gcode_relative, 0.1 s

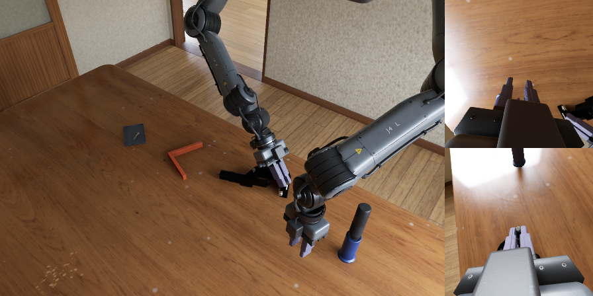R 300 74 818, 12 64 -76, 98 -18 0, 11. L 511 246 879, 0 0 -100, -29 -96 0, 27. Base. Camera 1037 435 1664, -58 -48 -66, -63 77 0

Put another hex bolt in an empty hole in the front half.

T1 G91 G1 X0.0 Y-0.7 Z-0.6 A0.0 B0.0 C0.0 S0.0
